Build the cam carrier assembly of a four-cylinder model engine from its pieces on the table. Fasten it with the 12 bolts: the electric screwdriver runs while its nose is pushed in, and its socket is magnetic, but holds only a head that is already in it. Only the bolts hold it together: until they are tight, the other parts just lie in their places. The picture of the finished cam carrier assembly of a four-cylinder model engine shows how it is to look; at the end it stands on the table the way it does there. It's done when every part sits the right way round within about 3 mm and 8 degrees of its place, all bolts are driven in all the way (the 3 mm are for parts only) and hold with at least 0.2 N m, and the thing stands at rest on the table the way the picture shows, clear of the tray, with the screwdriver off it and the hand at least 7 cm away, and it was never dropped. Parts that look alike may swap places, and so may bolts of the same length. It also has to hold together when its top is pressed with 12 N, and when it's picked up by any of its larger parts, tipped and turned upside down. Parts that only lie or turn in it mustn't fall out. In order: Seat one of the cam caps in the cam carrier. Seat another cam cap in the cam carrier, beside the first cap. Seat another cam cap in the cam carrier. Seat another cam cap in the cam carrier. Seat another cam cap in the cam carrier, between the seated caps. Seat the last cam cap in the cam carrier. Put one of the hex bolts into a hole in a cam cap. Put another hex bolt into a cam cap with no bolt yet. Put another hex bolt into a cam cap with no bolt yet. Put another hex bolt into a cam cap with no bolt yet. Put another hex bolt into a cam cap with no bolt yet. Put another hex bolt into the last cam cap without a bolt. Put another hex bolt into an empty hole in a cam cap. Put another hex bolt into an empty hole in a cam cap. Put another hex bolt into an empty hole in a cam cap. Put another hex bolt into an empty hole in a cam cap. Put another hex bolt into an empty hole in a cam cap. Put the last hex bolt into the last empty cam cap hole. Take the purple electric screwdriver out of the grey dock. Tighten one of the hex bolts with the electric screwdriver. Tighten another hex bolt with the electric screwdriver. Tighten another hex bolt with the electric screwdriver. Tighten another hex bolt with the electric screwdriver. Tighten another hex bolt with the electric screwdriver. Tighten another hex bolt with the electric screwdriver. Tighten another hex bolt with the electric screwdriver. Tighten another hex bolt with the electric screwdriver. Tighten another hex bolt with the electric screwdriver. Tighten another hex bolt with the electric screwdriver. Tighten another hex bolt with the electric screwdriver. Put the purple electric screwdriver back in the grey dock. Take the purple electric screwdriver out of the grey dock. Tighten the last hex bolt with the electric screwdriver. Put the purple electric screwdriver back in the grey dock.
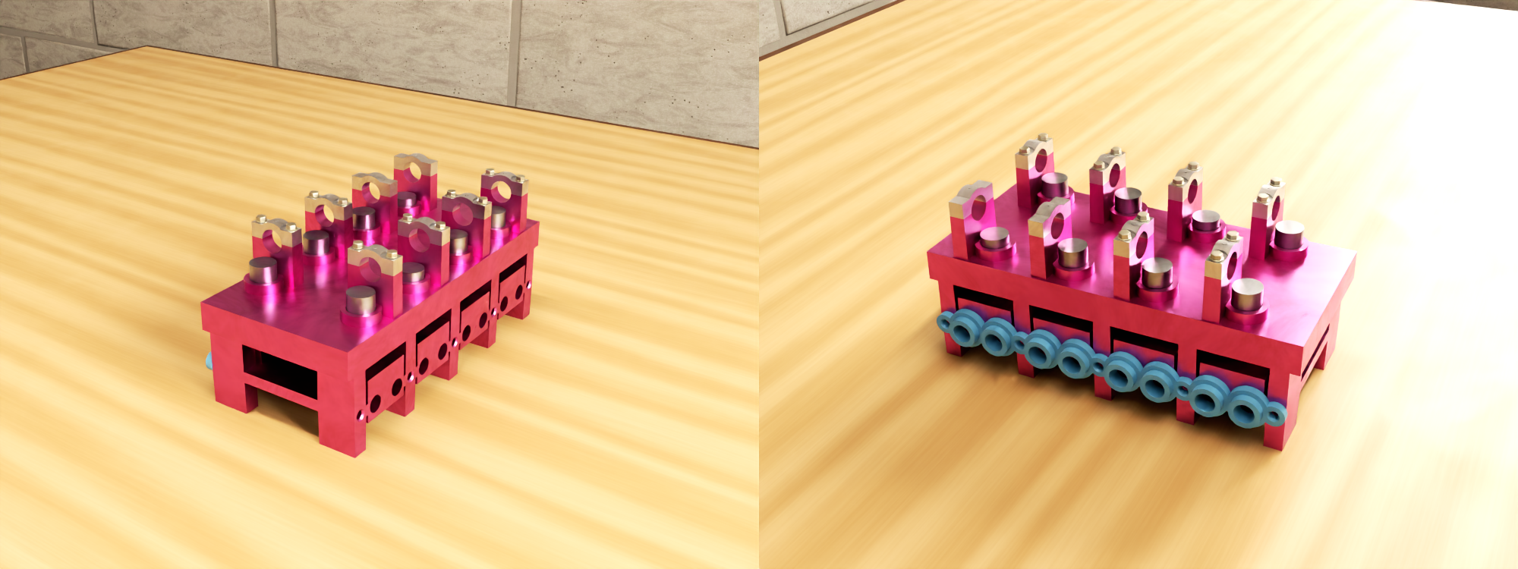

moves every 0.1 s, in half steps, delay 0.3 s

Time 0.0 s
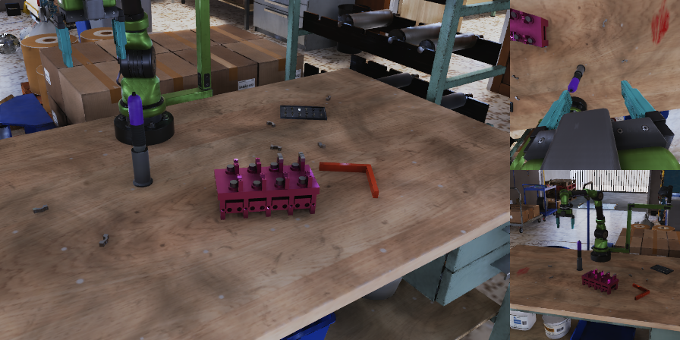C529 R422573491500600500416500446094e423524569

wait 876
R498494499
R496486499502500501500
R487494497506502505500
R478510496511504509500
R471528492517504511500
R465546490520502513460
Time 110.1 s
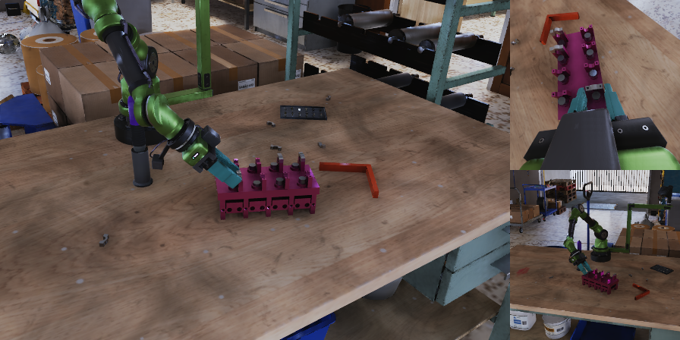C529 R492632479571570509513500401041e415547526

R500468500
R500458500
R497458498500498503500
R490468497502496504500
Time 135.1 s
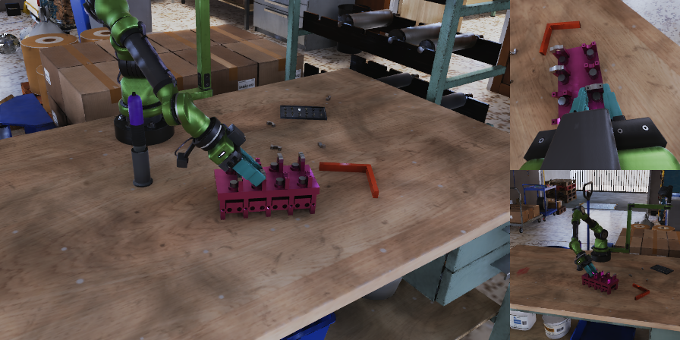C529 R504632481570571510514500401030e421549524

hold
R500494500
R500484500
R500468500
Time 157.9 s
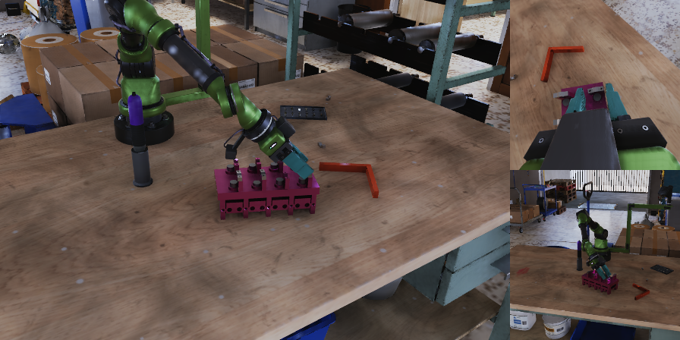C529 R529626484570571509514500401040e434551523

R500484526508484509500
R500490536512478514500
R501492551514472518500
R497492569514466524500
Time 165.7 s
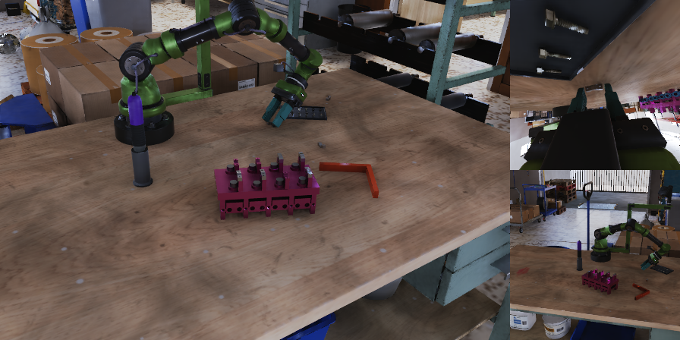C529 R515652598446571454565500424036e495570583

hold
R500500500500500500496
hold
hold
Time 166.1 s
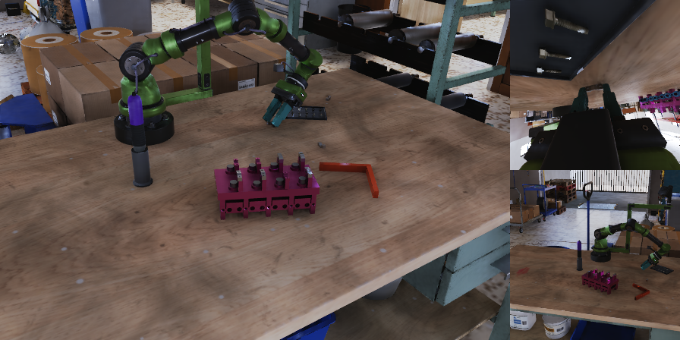C529 R515652598446571454565500424030e495570583

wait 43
R500494500
R500482500
R500474497500502500500
R499470492498504499500
R500472487495508496500
R501478486492514494500
R501480483486520492500
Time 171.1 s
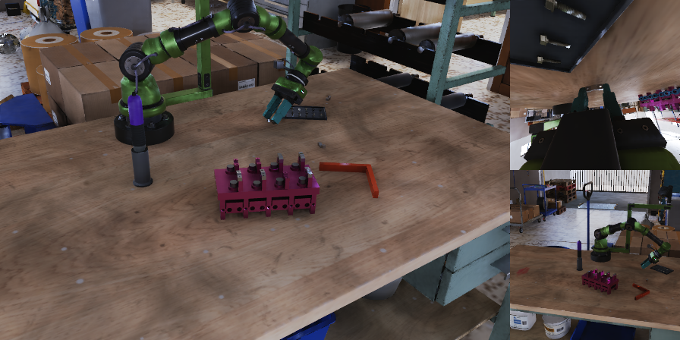C529 R515648597446571455564500423030e493567583

R500478477481526488500
R500474467478534486500e492484478
R499472459475538483500
R500472454474540482500
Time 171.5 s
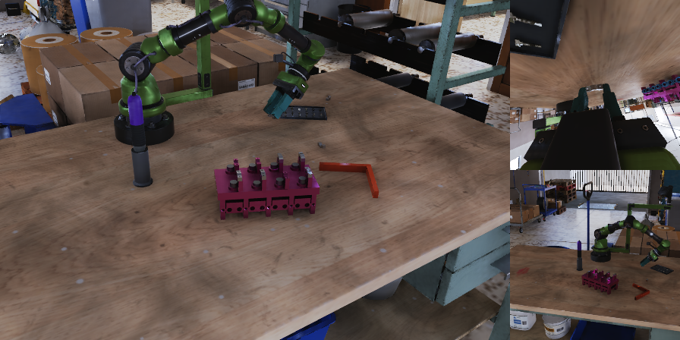C529 R515643594444570456554490417030e491563581

R501474453474542482500
R500476452472542483500
R500476452472542483500
R499476449471540482500
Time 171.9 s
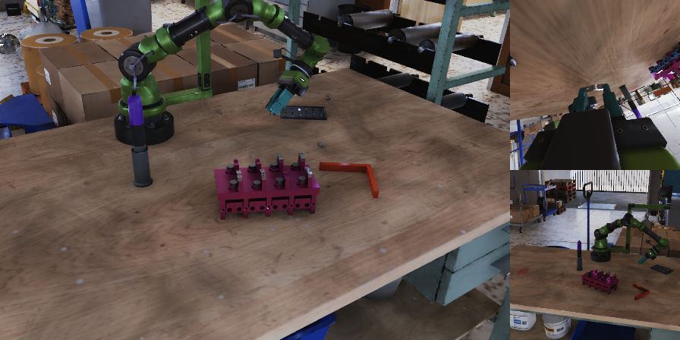C529 R515637585441570459526468409030e488559576

R498478448470540484500
R498480448471542485500
R498480448471542485500
R496480446471540485500
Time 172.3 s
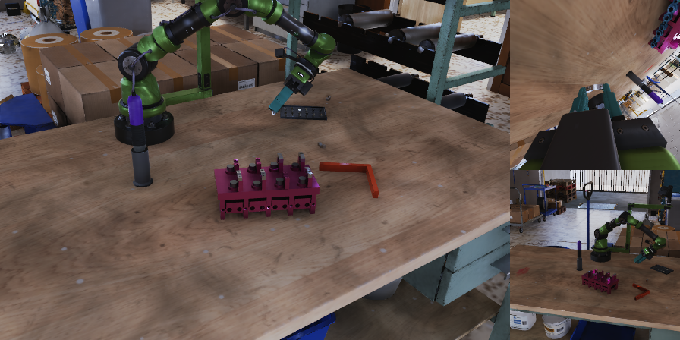C529 R515632574438570463492448415030e485556572

R496482446470540487500e488492476
R496484444470540487500
R496484444470540487500
R496482444468540485500
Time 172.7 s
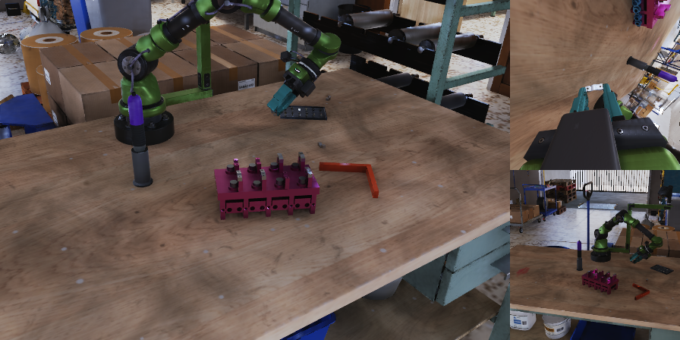C529 R514628562435569468461434436030e483553568

R496482444467540487500
R493484444469540488500
R493486444469540488500
R493488444469540488500
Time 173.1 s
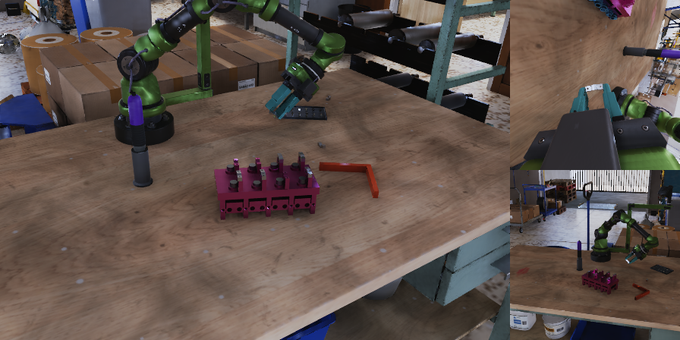C529 R514624550433569472438428468030e481552564

R492490445469540488500
R492490445469540488500
R492490445467540490500
R492492445467540490500
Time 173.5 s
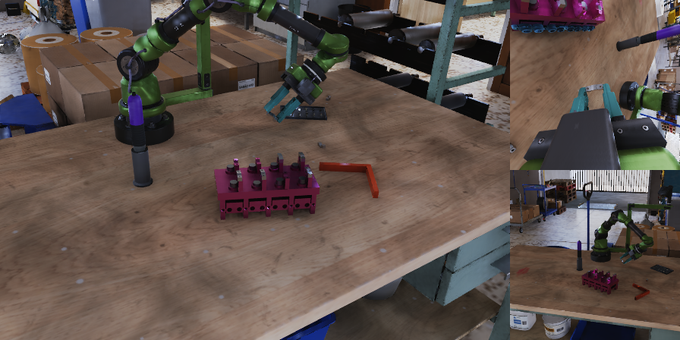C529 R512621538432569477428431506030e480552560

R492492445467540490500
R491492447467540490500
R489494446466540491500
R491496447466540491500e501516473
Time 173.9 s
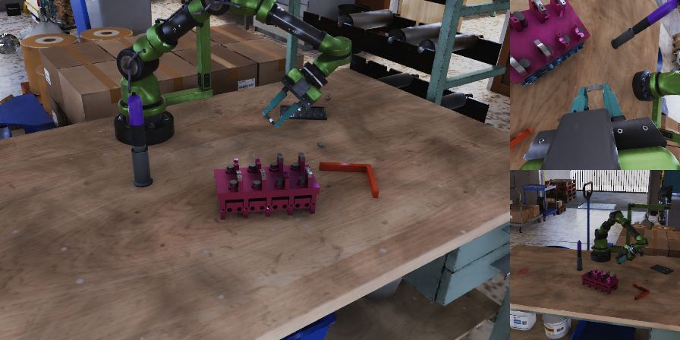C529 R511619526431570481430443544030e480554557

R492498448468540493500
R491500450468540493500
R490502451465540493500
R492504455468538493500
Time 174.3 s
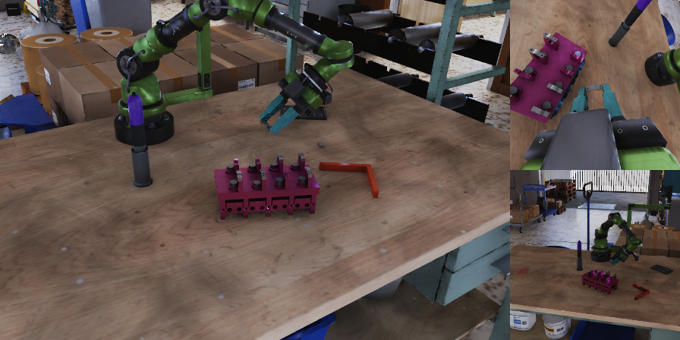C529 R509618514430570485446463575030e480557551

R492506461472534493500
R493508469475528496500
R496508479480522497500
R497512485487516497500
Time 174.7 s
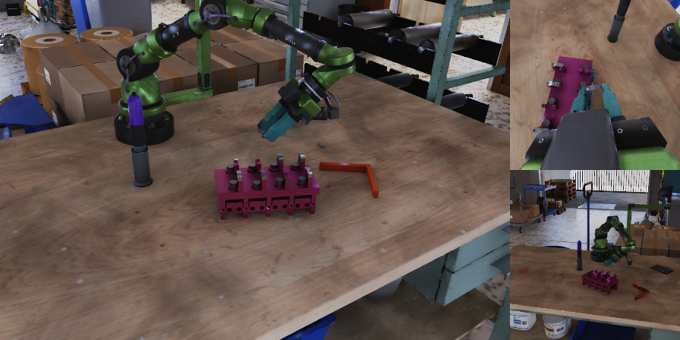C529 R507619504430571489470486594030e481562547

R497518485491510498500
R496526489496506499500
R498530496
R500528500
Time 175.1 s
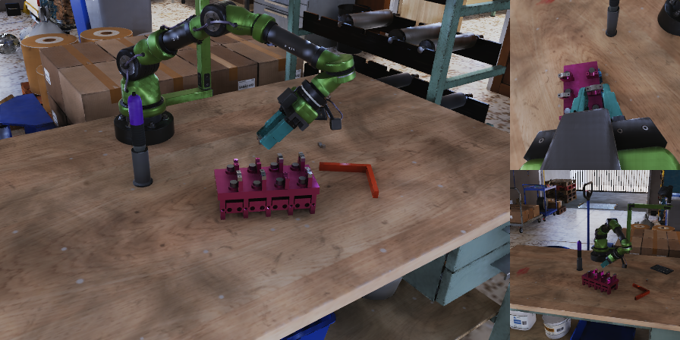C529 R506621499430571490485499599030e481565545

R500522500
R500514500
hold
hold
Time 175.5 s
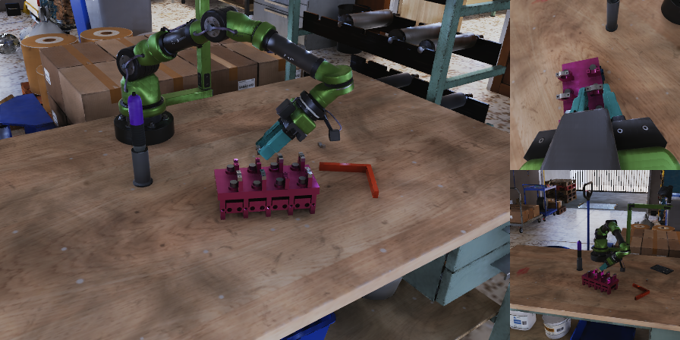C529 R505627498430571491487500599030e482567544

hold
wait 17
R500504500
R501510498501500498500
R501512498
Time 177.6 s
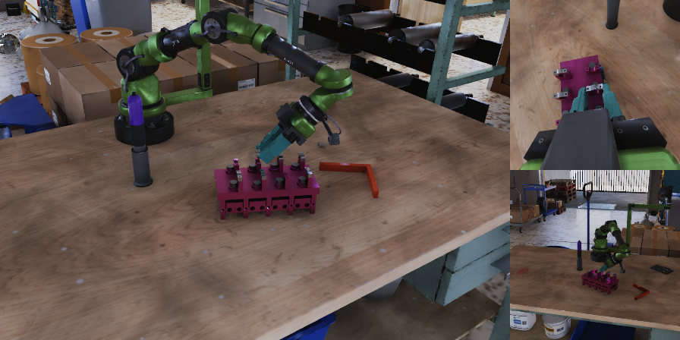C529 R505628498430571491487500599030e482567543

R500510500
R500508500
R500506500
hold
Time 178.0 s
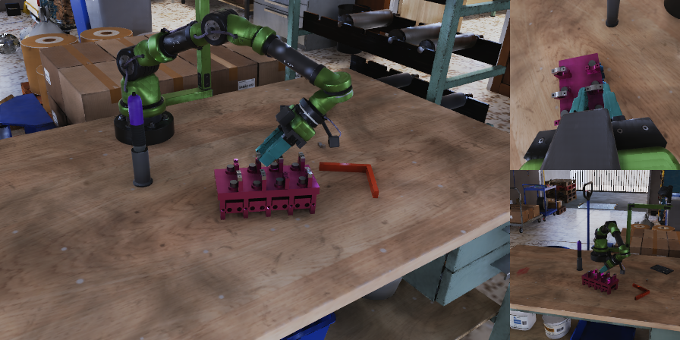C529 R505630498431572491487500599030e482568543

R499502502
R500502500
hold
hold
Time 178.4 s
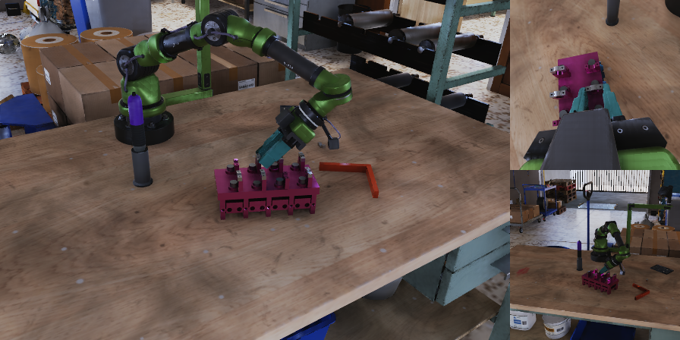C529 R505631498431572491487500599030e482568543

R502500501
hold
hold
hold
hold
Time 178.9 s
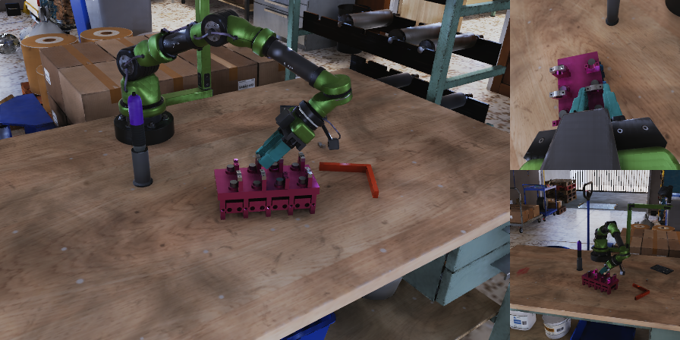C529 R506632498431572491487500599030e482568543

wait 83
R500500500500500500515
R500500500500500500510
hold
hold
hold
hold
hold
R500492500
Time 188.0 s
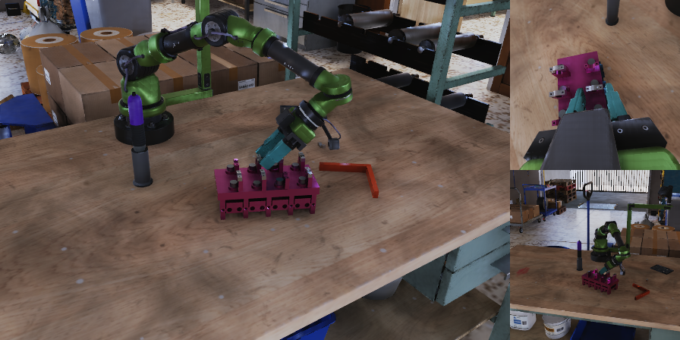C529 R506632498431572491487500599040e482568543

R500482500
R500468500
R500458500
R502458504500498500500
R506462512501496498500
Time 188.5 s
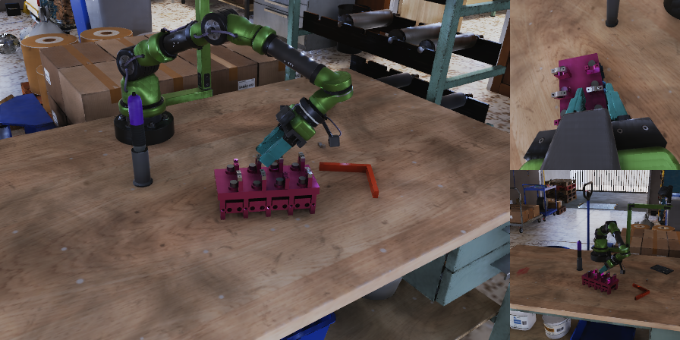C529 R506626498431572491487500599040e482567544

R516470525502492494500
R526480538503488490500
R537492554502484484500e484464518
R547504570503482480500
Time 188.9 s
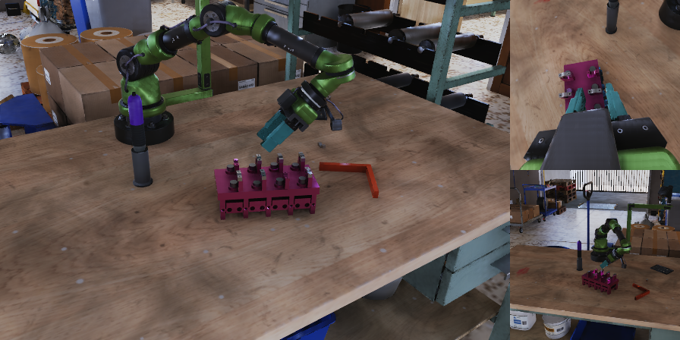C529 R507620501433573489484499599040e481562547

R554514577504484478500
R556520581506486477500
R554526583507486472500
R553532585508488471500
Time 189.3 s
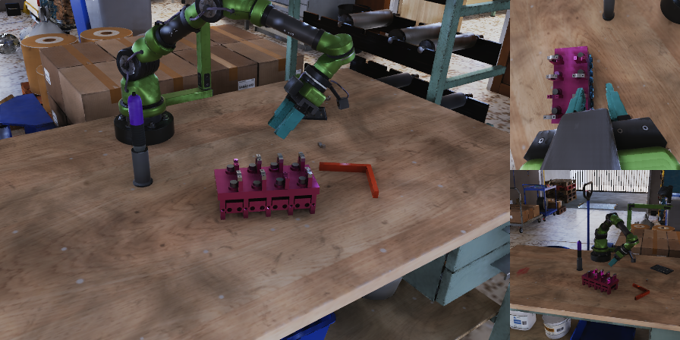C529 R517620515445582484471500596040e478555551

R554536583509492472500
R556538581509494472500
R554542580509496472500e500500500
R552546579512498471500
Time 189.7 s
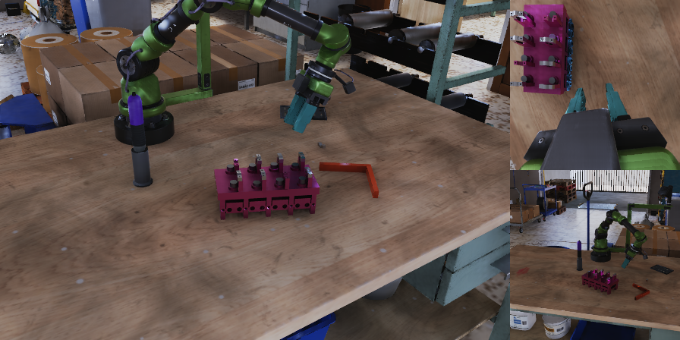C529 R529626533464592484463502593040e476550555

R551550575514500473500
R548550568514502473500
R540548556511502476500
R528544542509504482500
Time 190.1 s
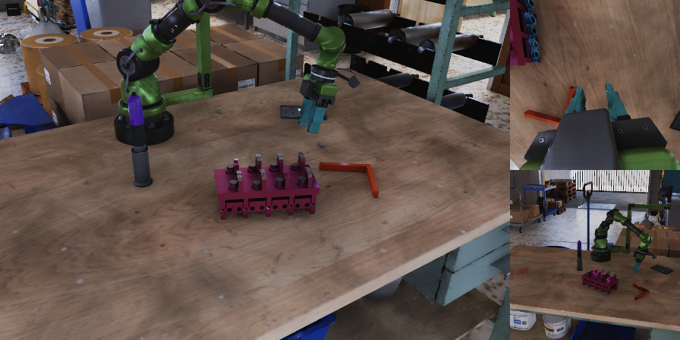C529 R540636551484598492462502592040e477551555

R519536528507502488500
R510528516505502491500
R507522508
R503516502
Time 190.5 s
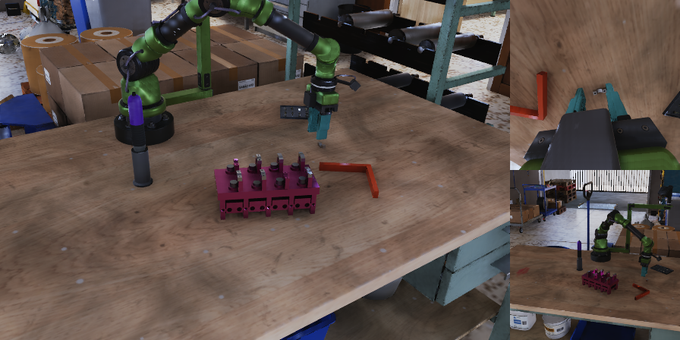C529 R547646561498600499464500593040e478554555

R501510498
hold
R500500500
hold
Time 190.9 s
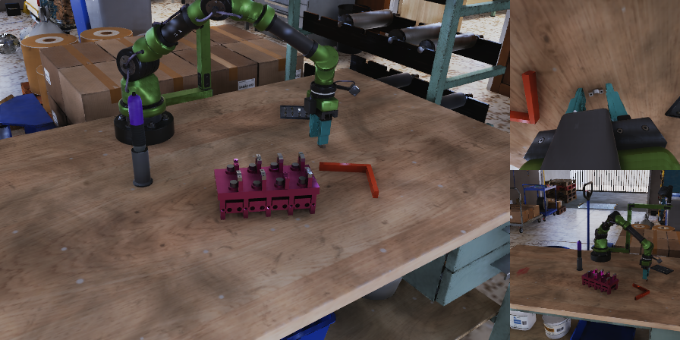C529 R548649562500600500465500594040e479555554

hold
R500500500
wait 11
R500502500
R502508501
R502516501e506512492
R500518500
R498514499
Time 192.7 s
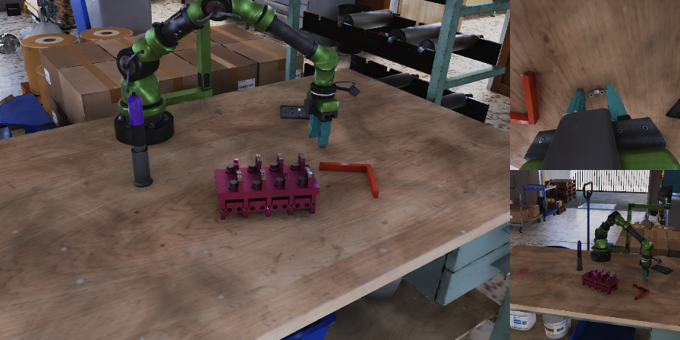C529 R548650562500600500465500594040e480555554

R500510500
R501510498
R501508498
R500504500499500502500
